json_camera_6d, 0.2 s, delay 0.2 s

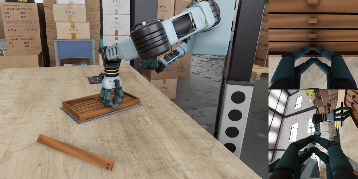R 64 -154 1154, -37 -5 -93, 4 100 -7, 0, tips 19 -2 130, 19 5 131, -19 4 130, -19 -3 130. L -95 67 965, -1 95 32, 78 -19 59, 8, tips 19 11 130, 19 -14 130, -19 -3 129, -19 6 129. Base. Camera 411, 2 -95 -32
{"right": {"position": [0.064, -0.154, 1.154], "rotation": [-0.930, 0.067, 0.362, 0.044, 0.996, -0.073], "gripper": 0.000, "thumb": [0.019, -0.002, 0.130], "index": [0.019, 0.005, 0.131], "middle": [-0.019, 0.004, 0.130], "ring": [-0.019, -0.003, 0.130]}, "left": {"position": [-0.095, 0.067, 0.965], "rotation": [-0.621, -0.260, 0.740, 0.784, -0.194, 0.589], "gripper": 0.008, "thumb": [0.019, 0.011, 0.130], "index": [0.019, -0.014, 0.130], "middle": [-0.019, -0.003, 0.129], "ring": [-0.019, 0.006, 0.129]}, "base": [0.000, 0.000, 0.000]}

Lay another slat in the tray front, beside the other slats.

{"right": {"position": [0.064, -0.154, 1.154], "rotation": [-0.929, 0.070, 0.363, 0.046, 0.996, -0.075], "gripper": 0.000, "thumb": [0.019, 0.011, 0.122], "index": [0.019, -0.017, 0.118], "middle": [-0.019, -0.016, 0.118], "ring": [-0.019, 0.017, 0.117]}, "left": {"position": [-0.095, 0.067, 0.966], "rotation": [-0.621, -0.259, 0.740, 0.784, -0.194, 0.590], "gripper": 0.019, "thumb": [0.019, 0.016, 0.130], "index": [0.019, -0.020, 0.130], "middle": [-0.019, -0.008, 0.129], "ring": [-0.019, 0.012, 0.129]}, "base": [0.000, 0.000, 0.000]}
